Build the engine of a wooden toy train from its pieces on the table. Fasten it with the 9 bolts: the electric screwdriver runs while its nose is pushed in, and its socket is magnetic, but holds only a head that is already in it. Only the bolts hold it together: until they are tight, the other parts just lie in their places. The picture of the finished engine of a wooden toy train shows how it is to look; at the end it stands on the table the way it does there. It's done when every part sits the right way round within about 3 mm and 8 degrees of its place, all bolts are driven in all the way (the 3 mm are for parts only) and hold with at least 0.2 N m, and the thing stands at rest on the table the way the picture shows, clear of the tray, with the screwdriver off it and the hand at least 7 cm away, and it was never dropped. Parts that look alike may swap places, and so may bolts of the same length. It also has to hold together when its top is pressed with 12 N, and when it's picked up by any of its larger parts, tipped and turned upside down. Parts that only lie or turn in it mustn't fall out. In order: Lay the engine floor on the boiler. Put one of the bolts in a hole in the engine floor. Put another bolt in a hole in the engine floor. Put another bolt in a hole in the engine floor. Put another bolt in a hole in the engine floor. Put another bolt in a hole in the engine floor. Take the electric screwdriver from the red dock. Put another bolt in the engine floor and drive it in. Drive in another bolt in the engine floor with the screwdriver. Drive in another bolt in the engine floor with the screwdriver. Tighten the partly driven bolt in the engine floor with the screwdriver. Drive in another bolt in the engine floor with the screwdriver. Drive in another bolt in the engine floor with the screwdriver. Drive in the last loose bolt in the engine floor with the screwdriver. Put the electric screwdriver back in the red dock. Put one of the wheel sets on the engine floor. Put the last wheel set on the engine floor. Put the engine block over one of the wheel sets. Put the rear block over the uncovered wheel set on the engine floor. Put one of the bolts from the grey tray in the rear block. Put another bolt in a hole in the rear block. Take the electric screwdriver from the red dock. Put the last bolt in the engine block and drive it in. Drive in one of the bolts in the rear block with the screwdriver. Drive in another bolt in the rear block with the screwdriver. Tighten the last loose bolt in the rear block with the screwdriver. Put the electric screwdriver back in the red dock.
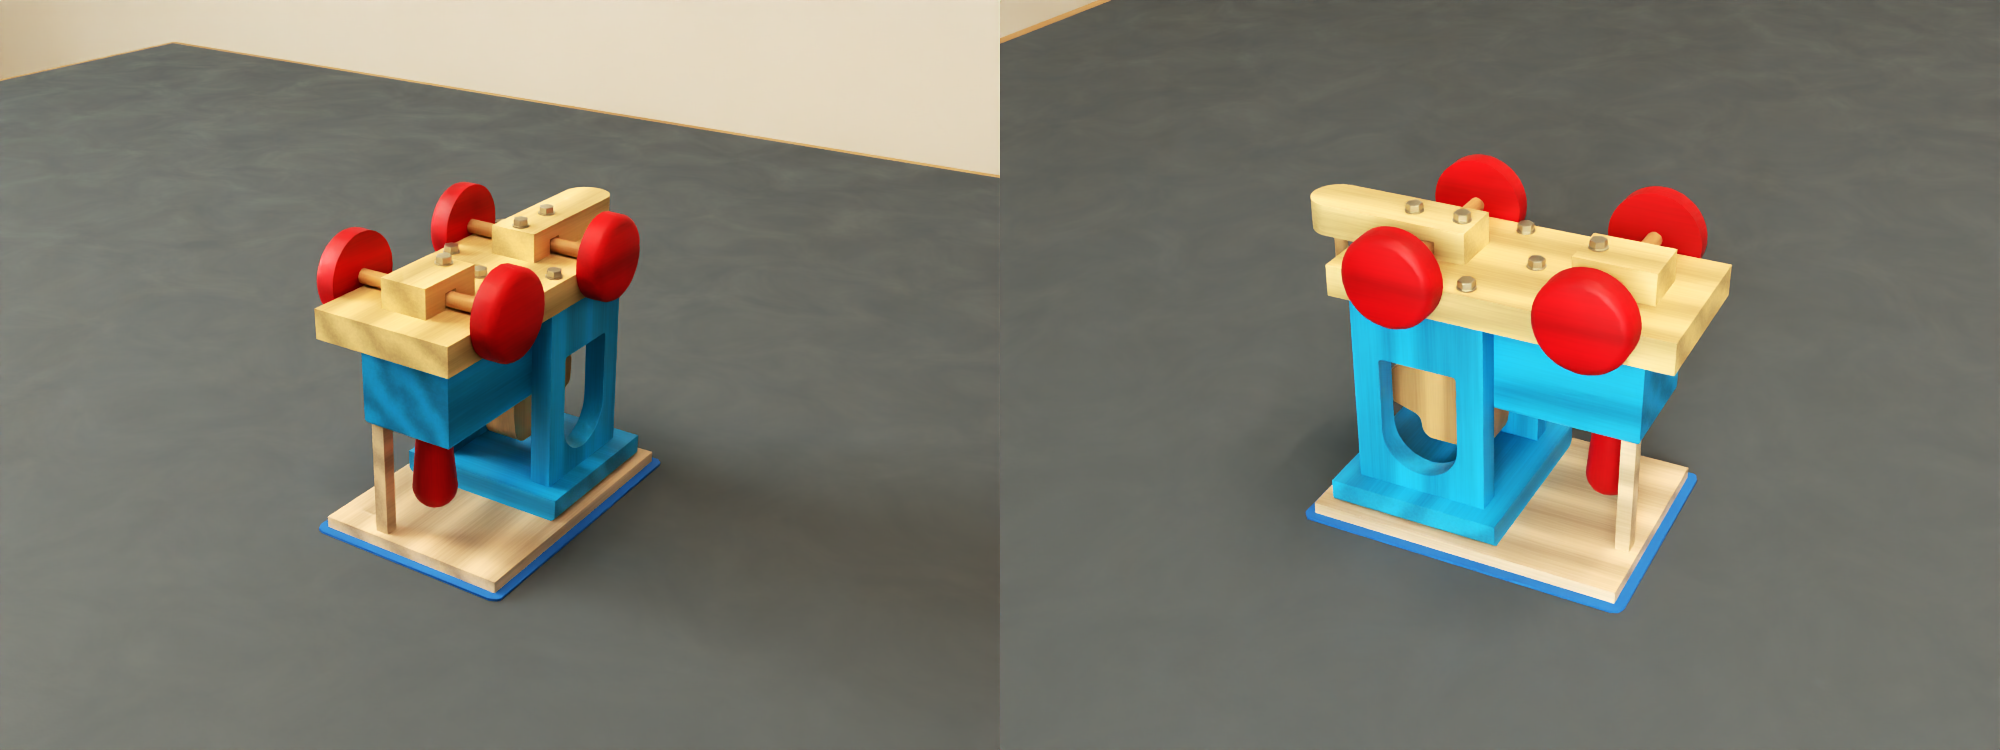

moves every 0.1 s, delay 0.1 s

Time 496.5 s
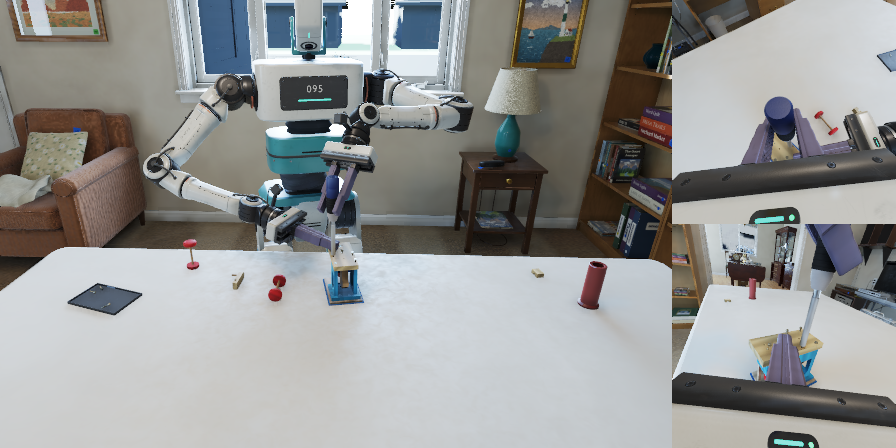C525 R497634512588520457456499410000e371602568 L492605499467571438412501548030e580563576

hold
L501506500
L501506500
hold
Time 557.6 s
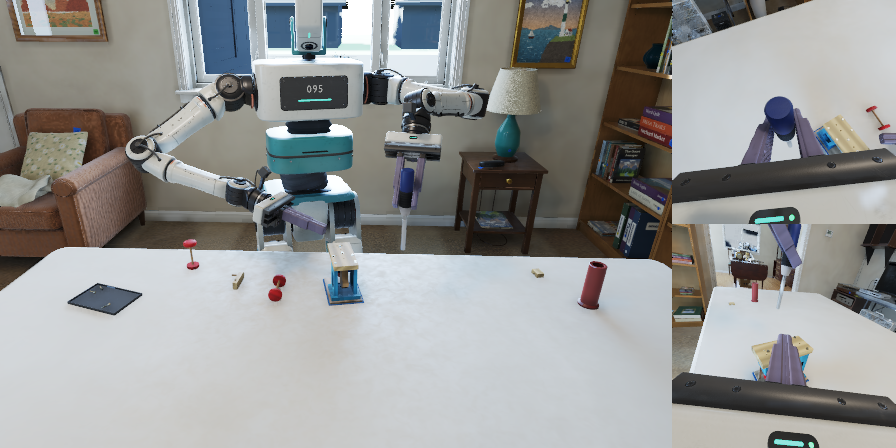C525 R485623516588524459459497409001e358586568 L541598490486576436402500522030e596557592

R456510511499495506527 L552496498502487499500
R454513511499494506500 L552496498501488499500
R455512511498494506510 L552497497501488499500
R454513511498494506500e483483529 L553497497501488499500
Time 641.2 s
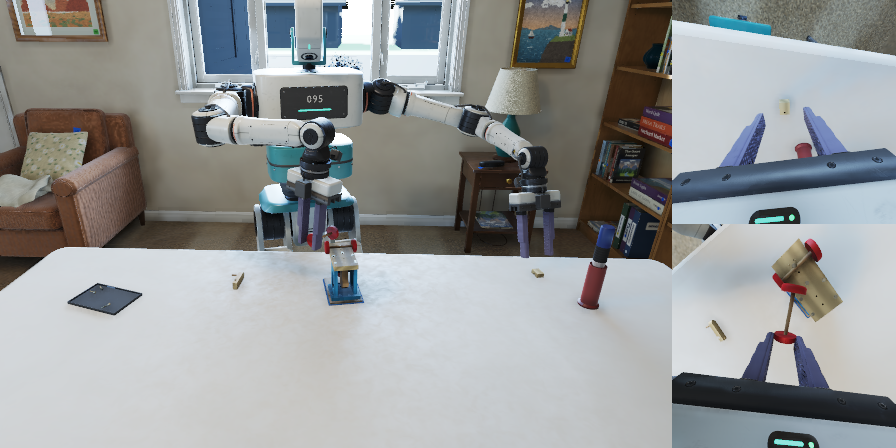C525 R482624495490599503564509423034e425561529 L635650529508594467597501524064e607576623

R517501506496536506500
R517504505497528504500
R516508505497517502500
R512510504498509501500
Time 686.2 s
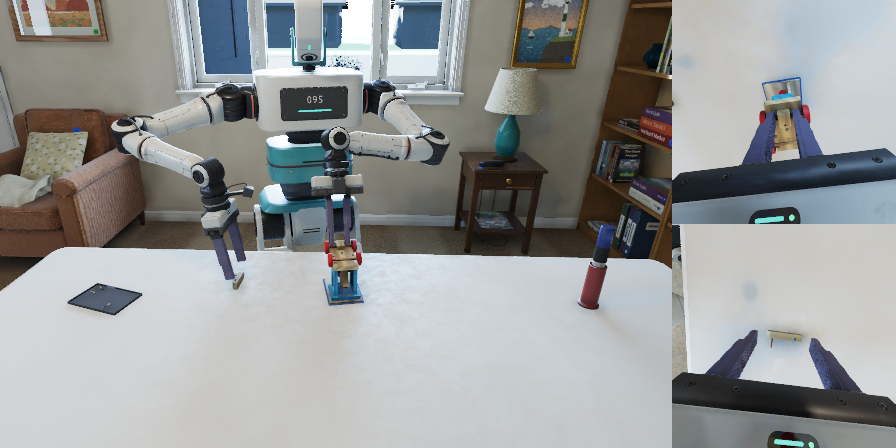C525 R431654515517598498489500401085e358574557 L499635518504594467599500515029e564585569

R501512500
R501510499
R502509499
R502508500
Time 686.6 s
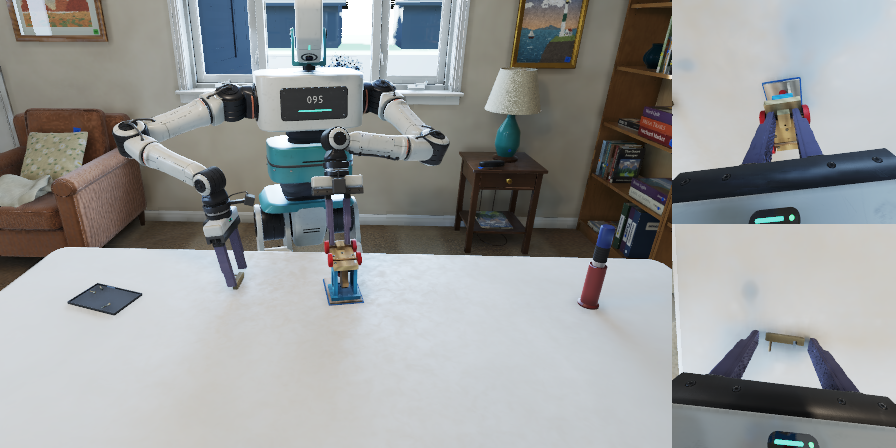C525 R431659515517598498490500401082e359576556 L499635518504594467599500515029e564585569

R501505500
R500503500
R500501500
hold
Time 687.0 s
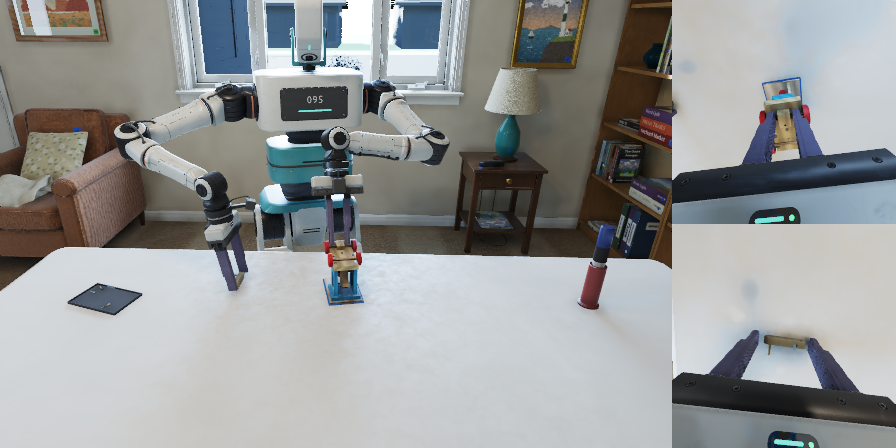C525 R432661515517598498490500401082e359577556 L499635518504594467599500515029e564585569

hold
hold
R500500500500500500460
R500500500500500500460
R500500500500500500460
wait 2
R500500500500500500460
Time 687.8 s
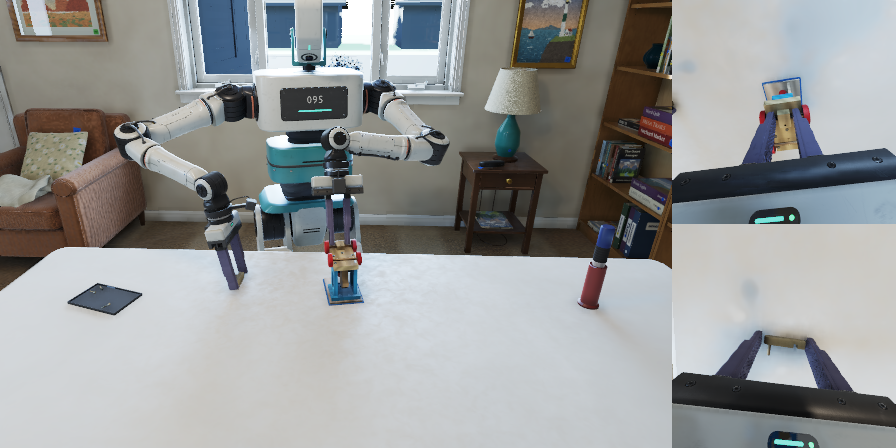C525 R432661515517598498490500401065e359577556 L499635518504594467599500515029e564585569

R500500500500500500490
R500500500500500500490
R500500500500500500490
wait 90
R500499500 L500499500
R500496499 L500496500
R500489499 L499491500
R500479499 L499486500
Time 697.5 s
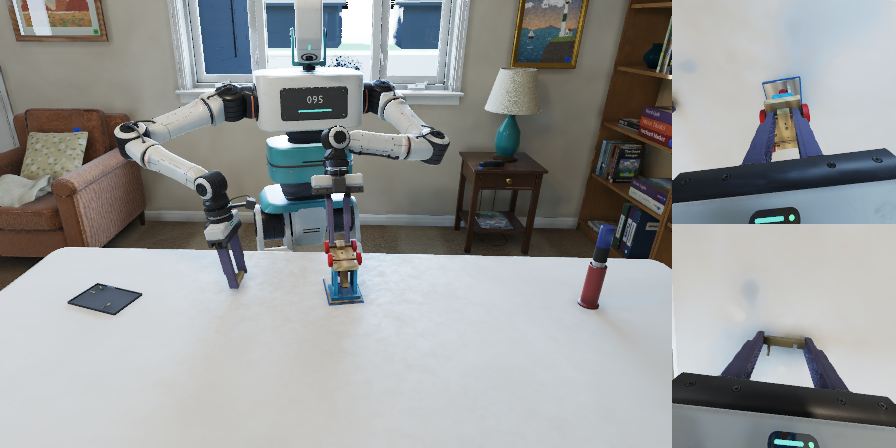C525 R432660514517598498490500401065e359577556 L499634517504594467599501515029e564584569

R504470498500499498500e496487500 L500480502
R510463498499496495500 L499472504e500484495
R517460496498493491500 L497466503500501503503
R523460494497491487500 L494461501500503509500
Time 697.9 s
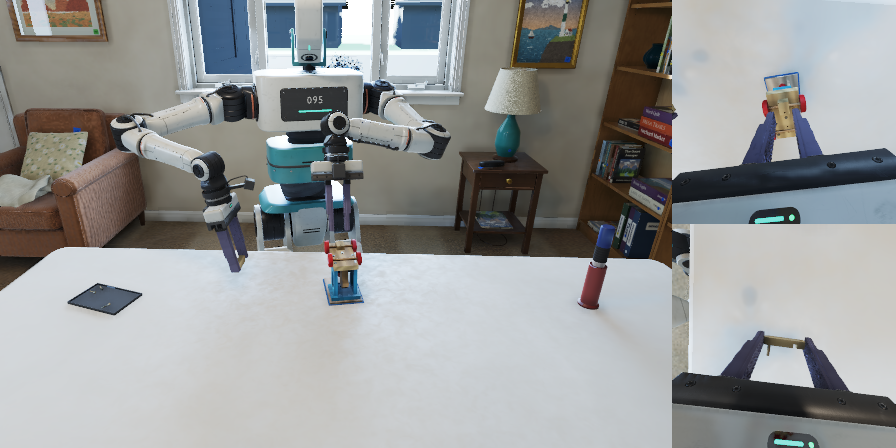C525 R436644513525597497495498400065e357571557 L498621519502594466599503514029e564578567

R527461492496490484500 L491460498500506515509
R528460491495490483500 L486457495500508522500
R528458491494490483500 L483455493500510527507
R528457490493490484500 L483453491500511529500
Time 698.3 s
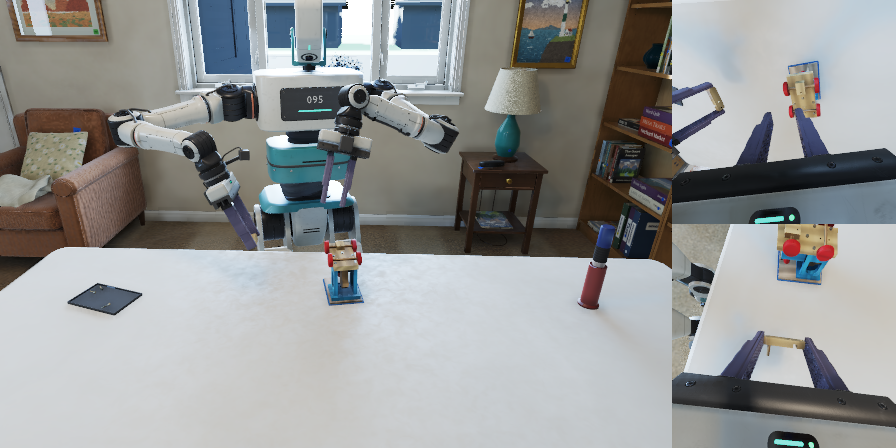C525 R448626510548588496509490401065e356569558 L492603517470590468594533503045e571577571

R528458489492490484500 L484453490500510528505
R528458490492490483500 L484456490500510527500
R527459491492491483500 L483466491500508523500
R526461491492493485500 L482481492500506516500
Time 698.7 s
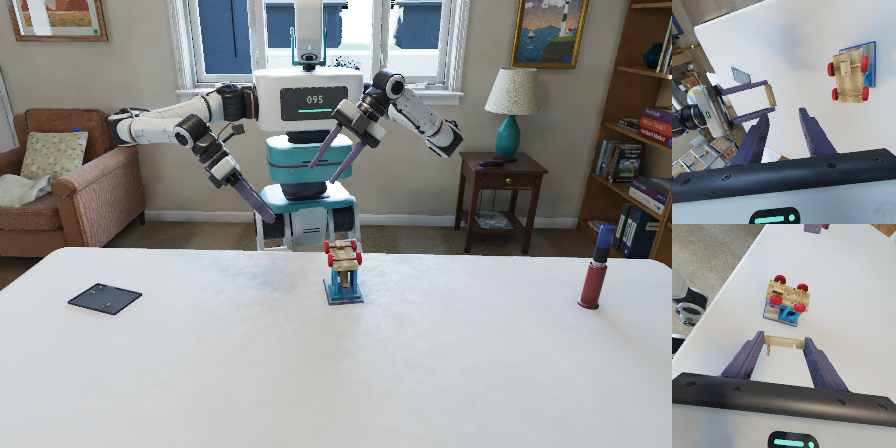C525 R460607505569572495520475405065e357569557 L485584513433570475574567490050e573580573

R521468493493494488500 L481496493500503509500
R514478495495496491500 L482508494500501504500
R507487497497498494500 L485512495500500501505
L489510497
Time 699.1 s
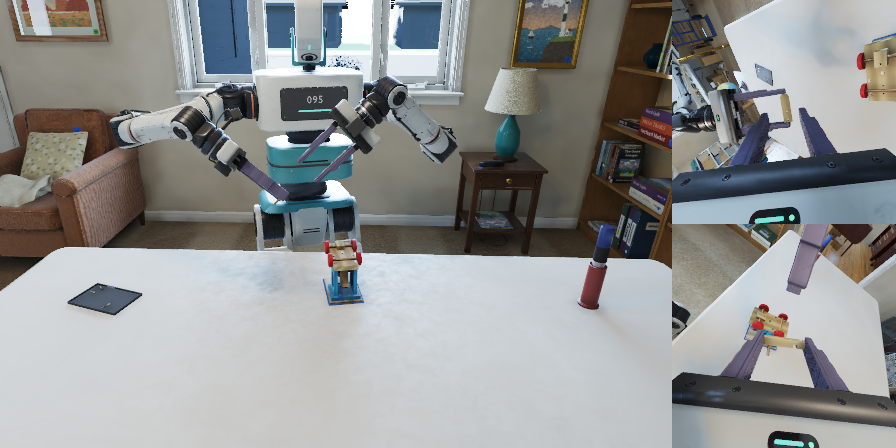C525 R467596503578562495522464409065e358570555 L478585510427564478568573488050e569584571

R501499500 L494506498
hold
R500500500 L500501500499500500505
hold
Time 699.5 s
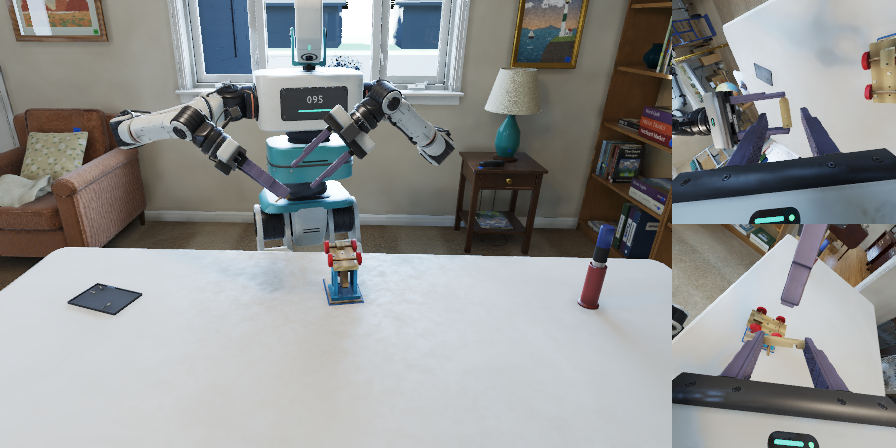C525 R467596503579561495522464409065e358570555 L476587509427564477568573488055e568585571

L500500500500500500497
hold
hold
L500500500500500500507
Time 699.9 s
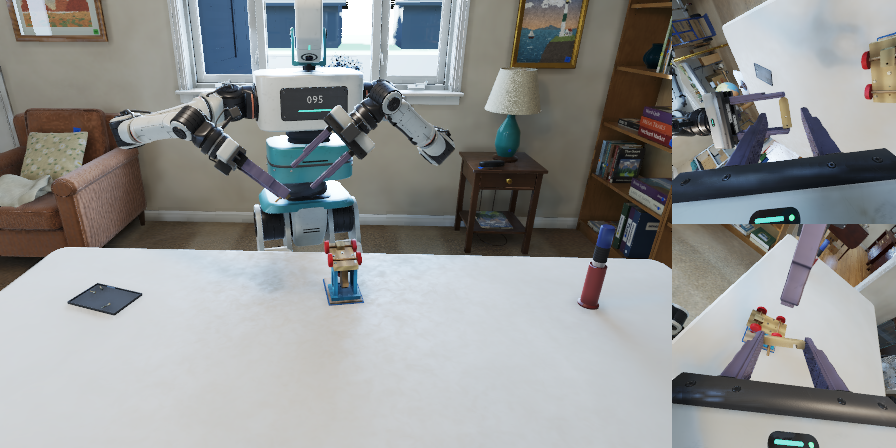C525 R467596503579561495522464409065e358570555 L476587509427564477568573488055e568585571

hold
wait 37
L498501500500500500496
L496504499
L492508498500499501487
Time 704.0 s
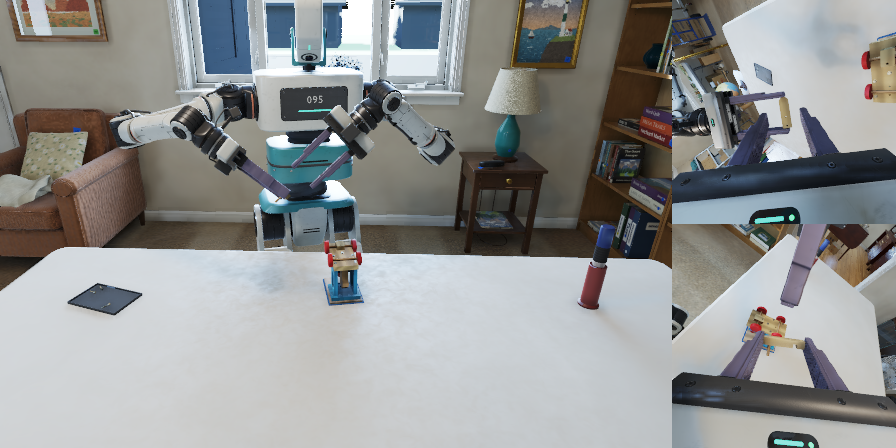C525 R467596503579561495522464409065e358570555 L476587509427564477568573488051e567585571

L487512496
L484515495500499500497
L484515494
L486513495
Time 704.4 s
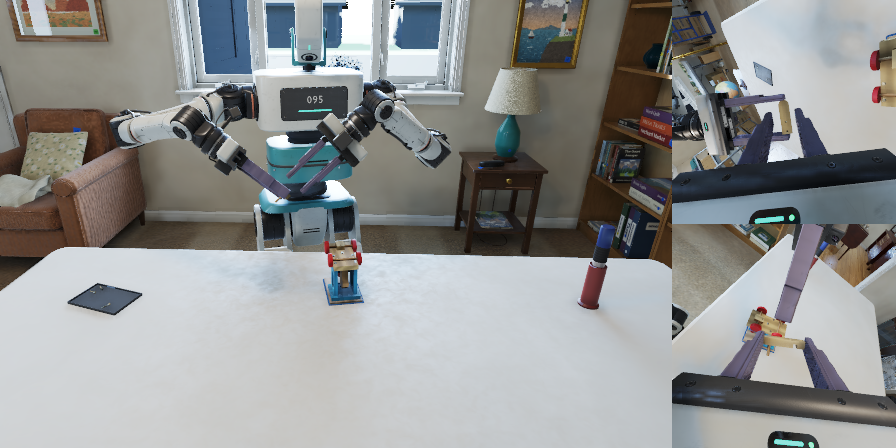C525 R467596503579561495522464409065e358570555 L470593508427564476567573489036e564587570

L488510496500500501500
L491508498
L495505498
L497502499
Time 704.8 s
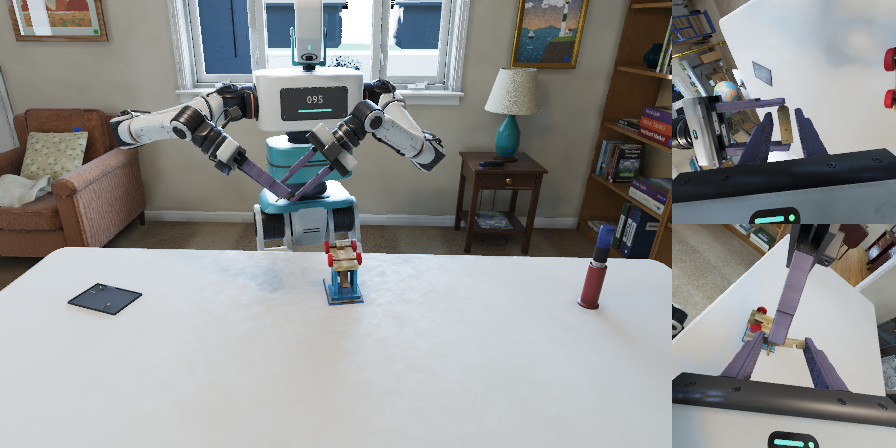C525 R467596503579561495522464409065e358570555 L465597506426563476567573489036e561589570

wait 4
L500500500500500500464
hold
hold
hold
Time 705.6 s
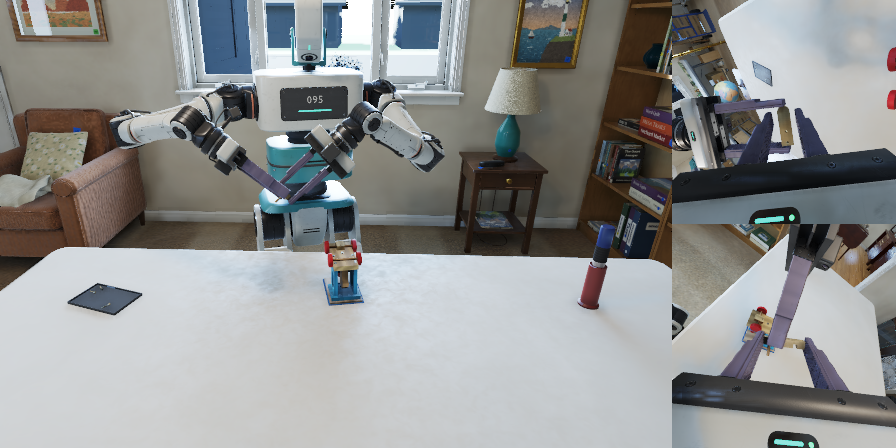C525 R467596503579561495522464409065e358570555 L465597506426563476567574489036e561589570

hold
hold
L500500500
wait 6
R500500500500500500514
hold
hold
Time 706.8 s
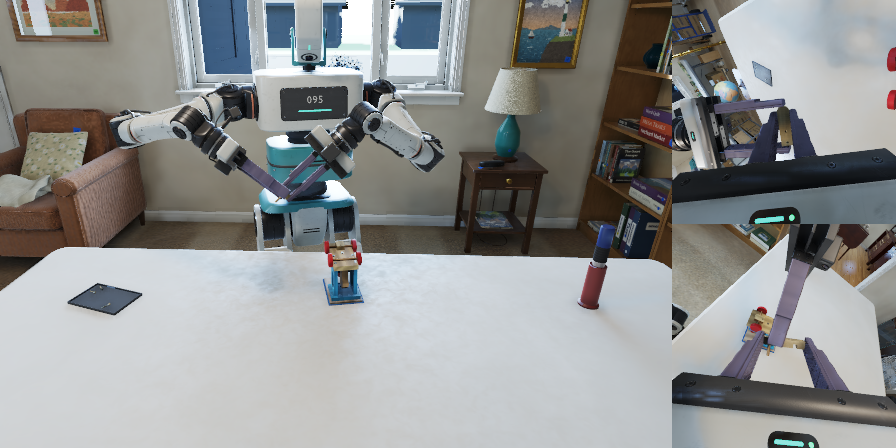C525 R467596503579562495522464409065e358570555 L465597506426563476567574489019e561589570

hold
hold
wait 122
R499499500 L501501500498501499500
R496497500 L503503499494505496500
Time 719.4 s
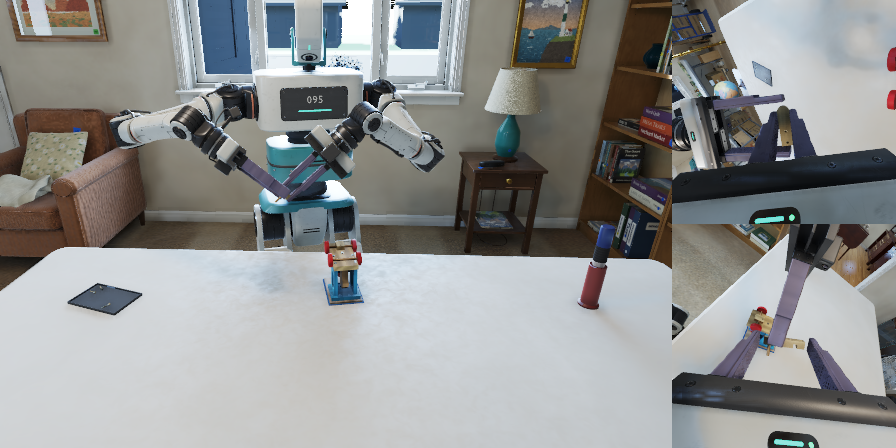C525 R467596503579561495522464409079e358570555 L465597506426563476567573488019e561589570

R492493500 L506505498489510491500
R485488501 L510508497483516486500e499491496
R478485501500500500503 L513510496478522482500
R471484502499499501500 L514512496476526480500
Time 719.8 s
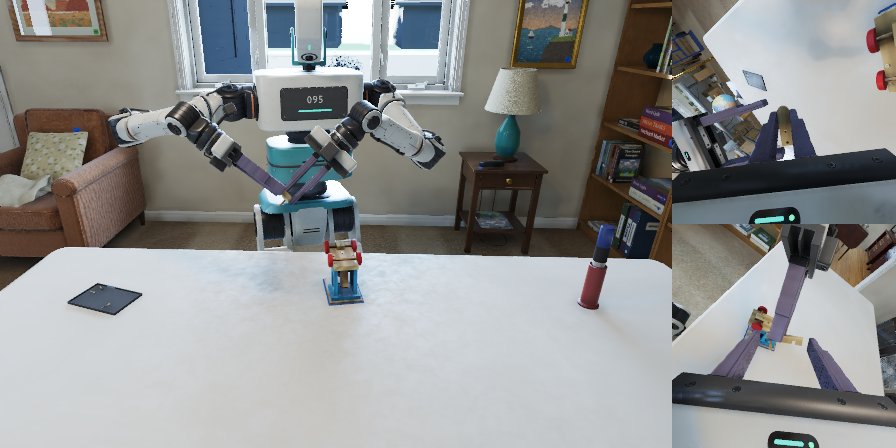C525 R462592503579561495522464409079e355567558 L468600505433570476573557461019e561585568

R465490500499499504495 L515513495477528479500
R461503498499498507500 L515512495478530479500
R460516496498497509487 L515512495479532479500
R460525494498497511500 L515512495480533479500
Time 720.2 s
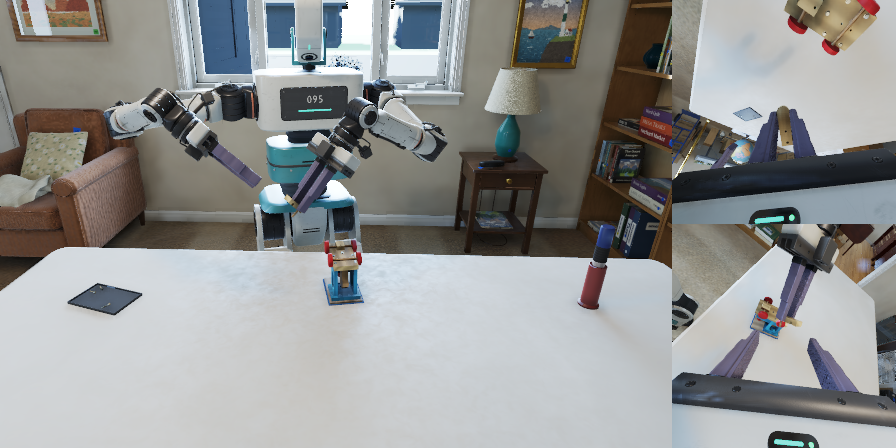C525 R446591503574567495526464410069e351565564 L475605503446581477556514419019e561578566

R459529493498496512495 L515512496482533479500
R458530493498496512500 L516512496484534479500
R457530493497496512494 L516512495486535479500
R457529492497496513500 L515511495487535480500
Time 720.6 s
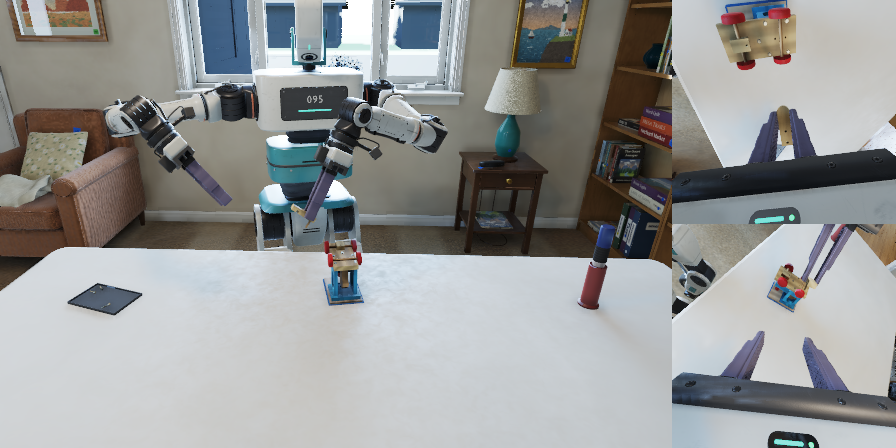C525 R430601500564577496536466413064e350565566 L481610501460589478514482403019e560574564

R457528492498496513495 L515511496488536480500
R458528493499496513500 L516512496490537480500
R458528494499496513495 L516512496493538480500
R458528494498496512500e499498501 L516511496494538480500
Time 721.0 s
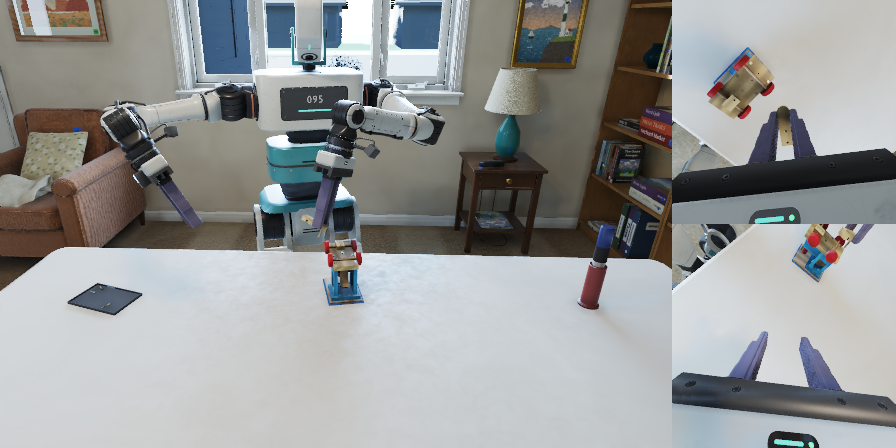C525 R409616497546589497549472417048e349566567 L488616499479596479448471420019e556567562

R458528493498496512495 L515510495496538480500
R458528492499495513500 L516511495498537481500
R458530492500495513495 L514512496499533483500
R457529492499496512500 L511514497500526487500
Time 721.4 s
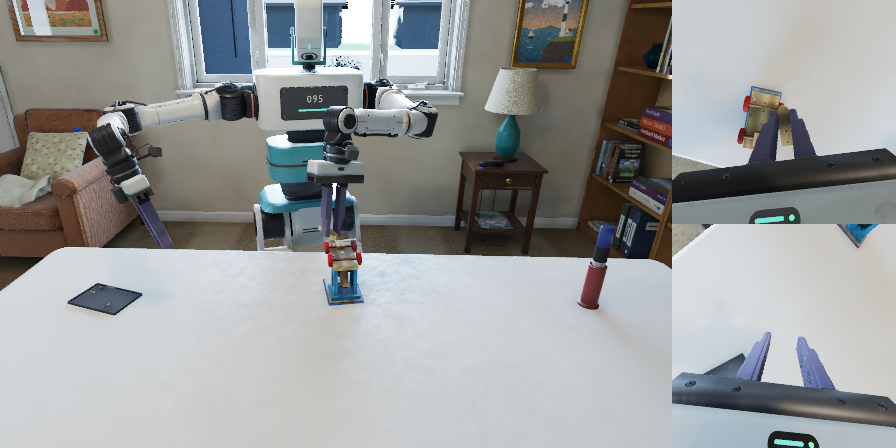C525 R390628493530595499559480422038e350566566 L495621497496598482408490463019e551563560

R457528493499495512495 L506513499500517492500e494505499
R457527494500495513500 L503511500500508496500
R459527495500495513496 L501509500
R462527495500496511500
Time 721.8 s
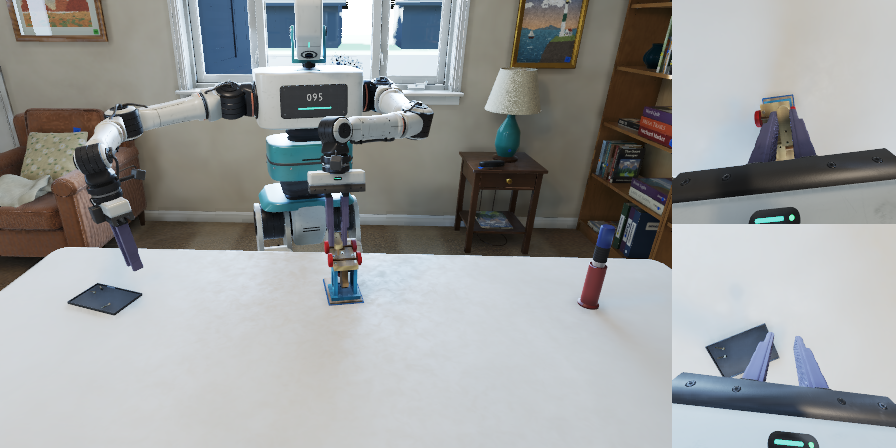C525 R371640491512599500567492426029e351568564 L498626496503598482401500484019e550565560

R468526495500497509500 L500500500500500500500
R478527496500498506500 L500499500
R489526498499499504500
R496519499
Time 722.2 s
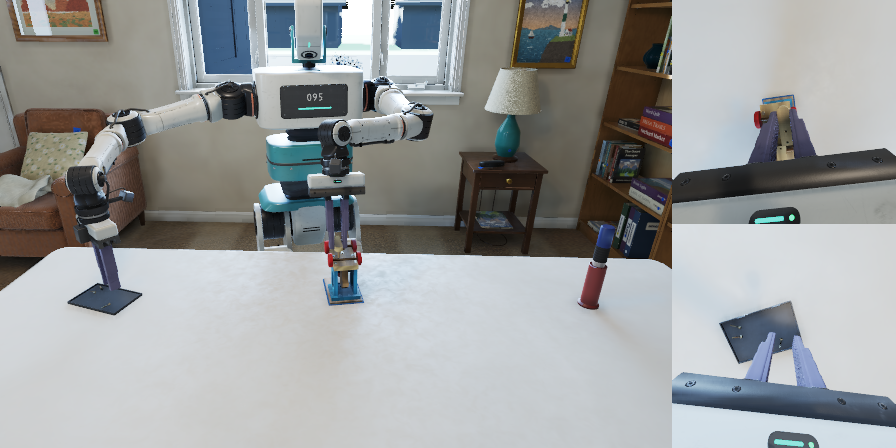C525 R360651489502600501571499429029e353570562 L498627496503598482401500484019e550565560

R500512500500500501503
R500505499500500500500 L500500500
hold
hold
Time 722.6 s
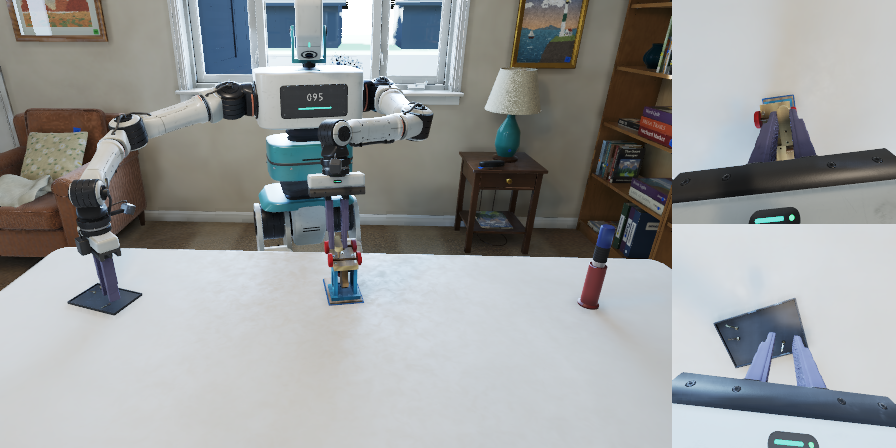C525 R359657488500600500571500430029e355572561 L498627496503598482401500484019e550565560

R500500501500500500496
hold
R500500500
hold
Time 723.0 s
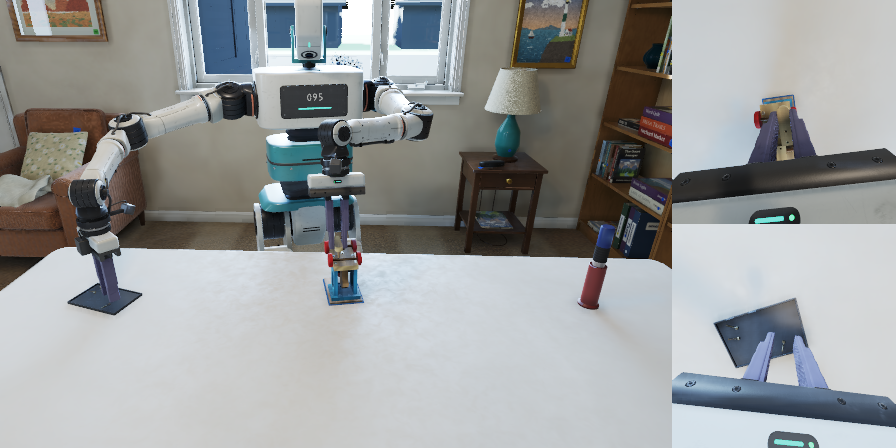C525 R359657489500600500571500430028e354572561 L498627496503598482401500484019e550565560

hold
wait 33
L504501496
L508503492
L511505489
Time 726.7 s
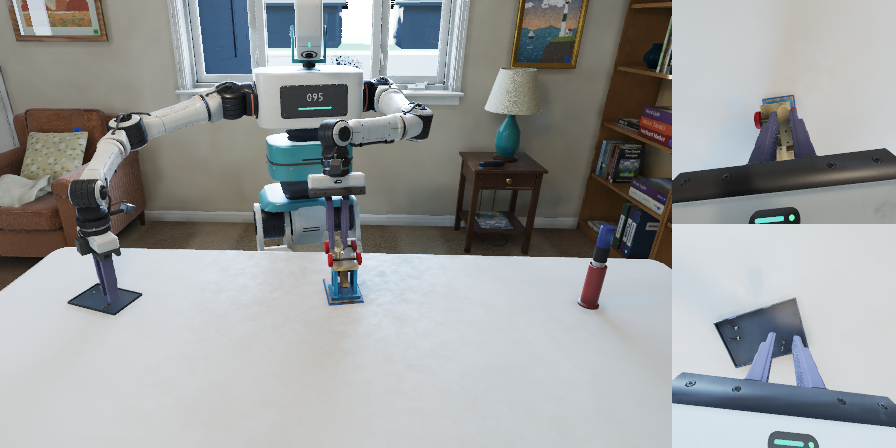C525 R359657489500600500571500430028e354572561 L499627495503598482401500484019e550565560

L512508488
L508510491500500500500
L503512496
L500511499
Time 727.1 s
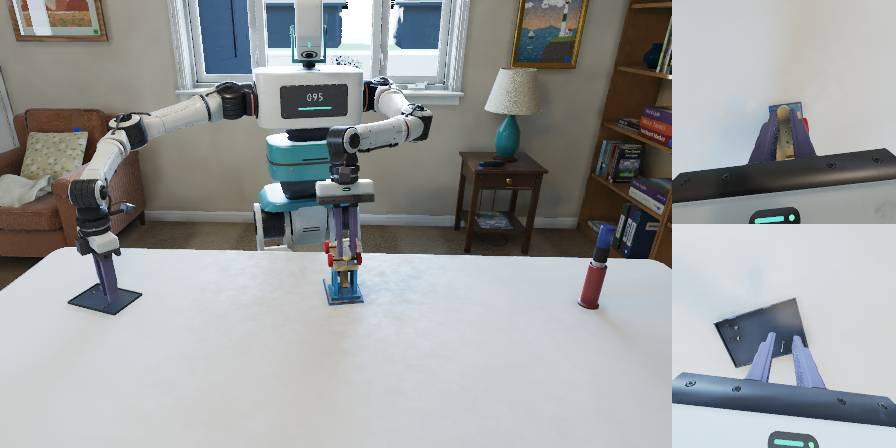C525 R359657489500600500571500430028e354572561 L503631491503598483401500484019e549567560

L500509500
L500506500
L500504500
L500503500
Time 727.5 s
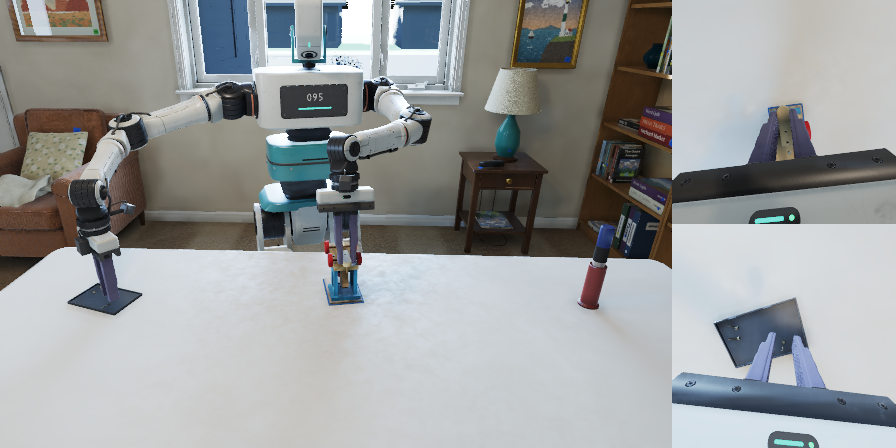C525 R359657489500600500571500430028e354572561 L503634491503598483401500484019e549568561

L500503500
L500503500
L500502500
L500502500
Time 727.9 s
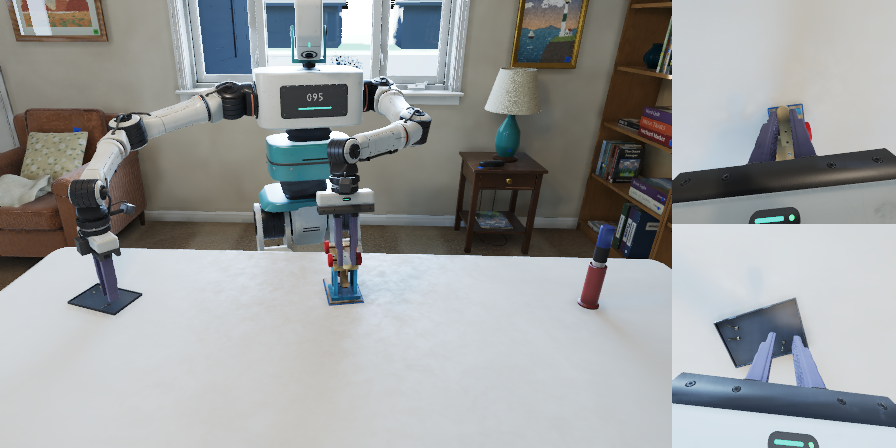C525 R359657489500600500571500430028e354572561 L503636491503598483401500484019e549569561

L500502500
L500502500
hold
L500502500
hold
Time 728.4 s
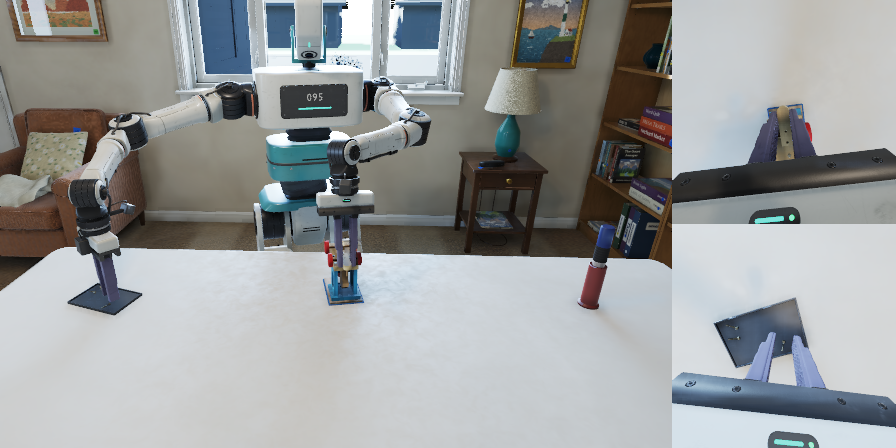C525 R359657489500600500571500430028e354572561 L503636491503598483401500484019e549569561

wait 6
L500501500
L500500500500500500514
L500500500500500500509
hold
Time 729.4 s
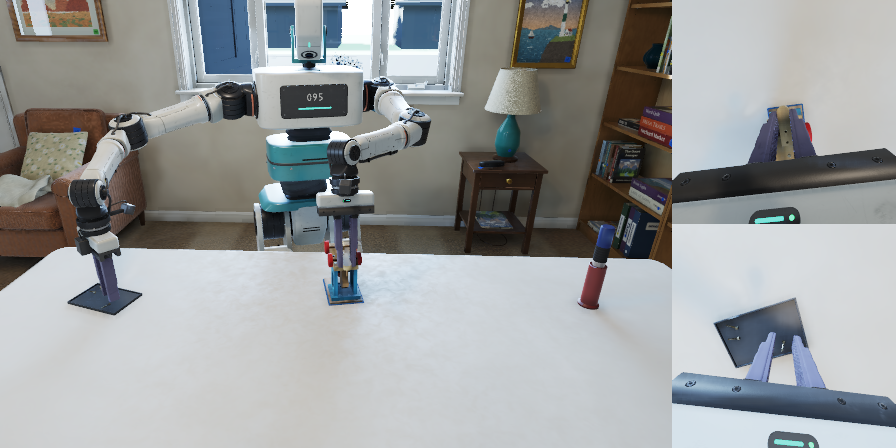C525 R359657489500600500571500430028e354572561 L503636491503598483401500484020e549569561

hold
hold
hold
hold
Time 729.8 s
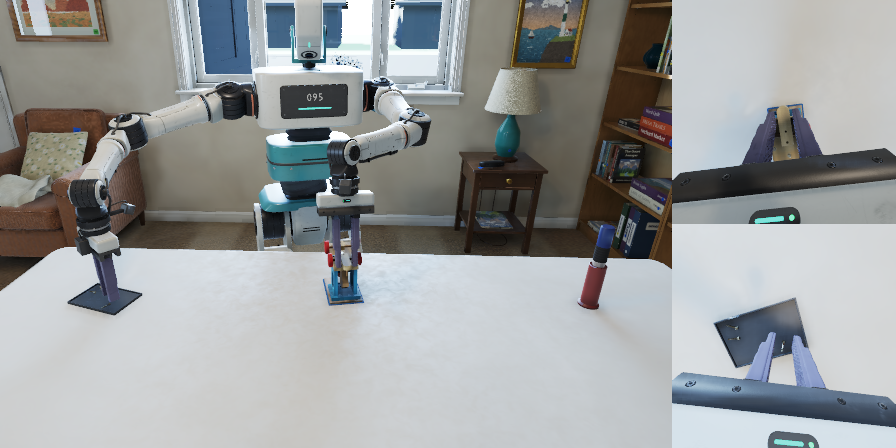C525 R359657489500600500571500430028e354572561 L503636491503598483401500484028e549569561

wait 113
R500500500500500500497 L500499500
R500501500 L500496500
R500503500500500500489 L500491500
R499505499 L501485501
R499507499500500500496 L501478501
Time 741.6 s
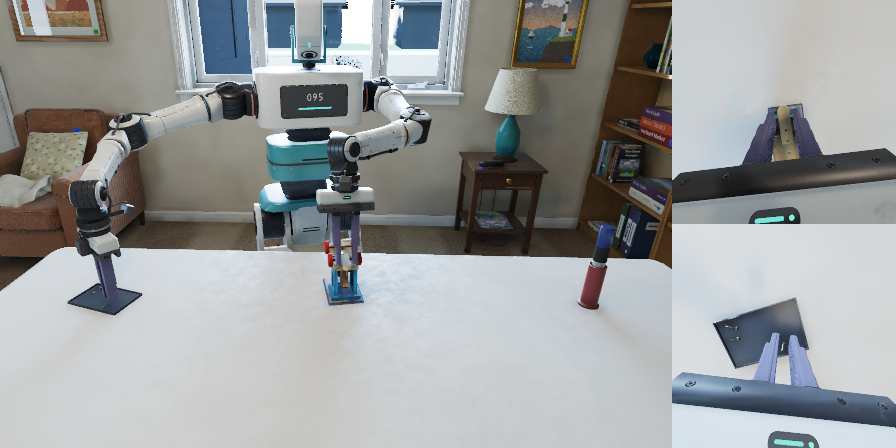C525 R359658488500600500571500430017e355573561 L503633491503598483401500484028e549567560

R500507500 L502471501
R500507500 L507470502499499499503
R500507499 L517475502498498499500
R500506499 L530484503498496498508
